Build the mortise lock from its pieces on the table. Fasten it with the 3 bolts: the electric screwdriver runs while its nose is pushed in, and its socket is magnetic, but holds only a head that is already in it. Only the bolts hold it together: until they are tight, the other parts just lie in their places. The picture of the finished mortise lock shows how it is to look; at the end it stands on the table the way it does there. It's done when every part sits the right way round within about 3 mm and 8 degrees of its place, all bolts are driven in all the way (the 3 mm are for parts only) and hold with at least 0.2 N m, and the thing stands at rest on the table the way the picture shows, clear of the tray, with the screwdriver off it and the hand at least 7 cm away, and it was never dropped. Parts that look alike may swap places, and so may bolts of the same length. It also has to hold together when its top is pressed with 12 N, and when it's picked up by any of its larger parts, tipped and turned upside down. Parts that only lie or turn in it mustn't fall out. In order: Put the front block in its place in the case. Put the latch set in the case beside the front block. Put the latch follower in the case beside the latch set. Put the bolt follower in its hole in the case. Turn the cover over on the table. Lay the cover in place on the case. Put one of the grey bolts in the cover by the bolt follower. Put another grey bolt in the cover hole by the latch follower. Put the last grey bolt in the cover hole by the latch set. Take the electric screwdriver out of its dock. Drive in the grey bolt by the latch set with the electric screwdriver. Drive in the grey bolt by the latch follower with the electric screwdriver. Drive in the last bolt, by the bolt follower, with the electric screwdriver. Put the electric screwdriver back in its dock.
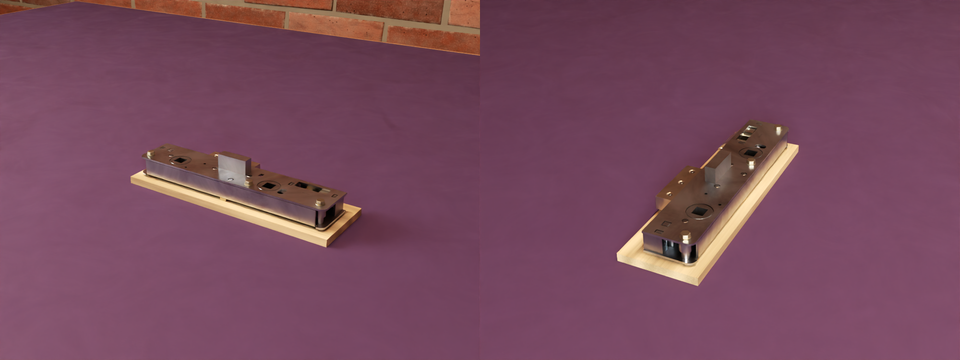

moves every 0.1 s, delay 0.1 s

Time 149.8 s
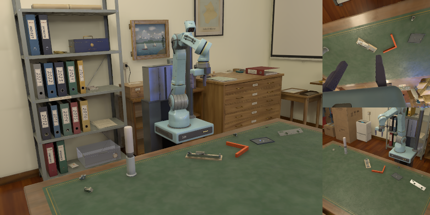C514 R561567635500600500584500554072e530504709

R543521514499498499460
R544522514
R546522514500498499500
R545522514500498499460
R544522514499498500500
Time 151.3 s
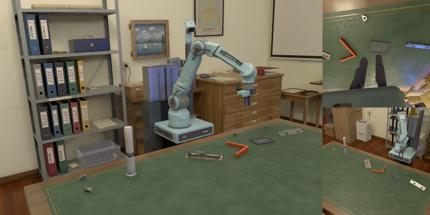C514 R629603661503600497578500562020e563516693

R532526532499498499500
R531526532
R531526532500498499500
R530526532500497499500
R530525532499498499500
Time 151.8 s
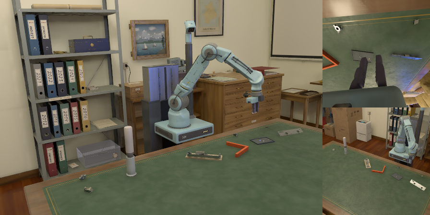C514 R648619681504600496575500566020e579524696

R530525532499499499500
R531526532499498499500
R531526532
R529525530500498499500
R527525527500498499500
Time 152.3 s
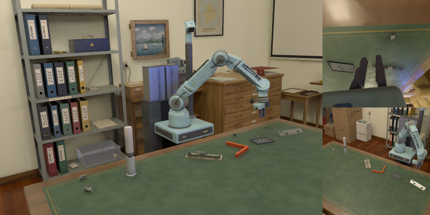C514 R665634698505600494573500568020e596535703

R521523520
R514519514499499500500
R507513507
R502508502
R500503499
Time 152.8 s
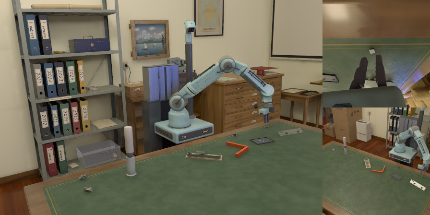C514 R672643705505600494572501569020e604543706

hold
hold
hold
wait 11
R500500500500500499500
R500501500497500497500
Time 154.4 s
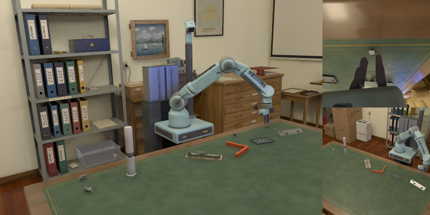C514 R672643704507600493572500569020e603543706

R499502499493500494500
R499503500488500489500
R499504499485500485500
R499503500485500485500e497493546
R499502499486501486500e498498549
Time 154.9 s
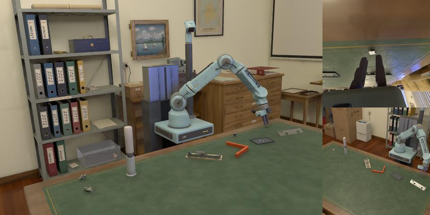C514 R671645704526593473572500569020e602538723

R499502500487501487500e500504554
R499504501488500489500
R499504500490500491500e501517560
R500505500494500494500
R500506500497500497500
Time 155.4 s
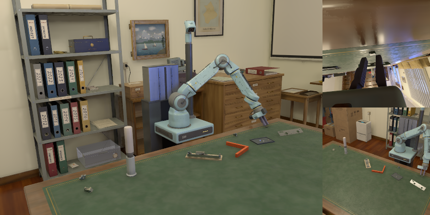C514 R671647704542579456573500569020e602544750

R500506500
R500504501
hold
R500501500500500500489
hold
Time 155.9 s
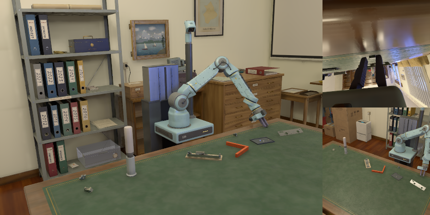C514 R671649704543578455572500569014e603547755

hold
R500500500500500500495
hold
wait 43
R500498500
R500495500
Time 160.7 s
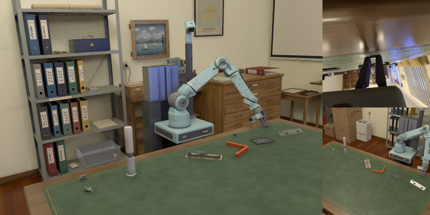C514 R671648704543578455572500569012e603547755

R500490500
R498485499500500501500
R493483493502500503500
R487485485504498504500
R479489476506496507500
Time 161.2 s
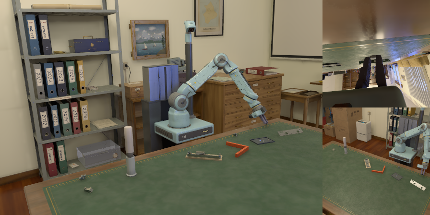C514 R669642702541581457572501569012e599537743

R472493471508496509500e485476440
R471496468509496509500
R471499471509496509500e483486442
R471499470508496509500
R471499470508495509500e481492449
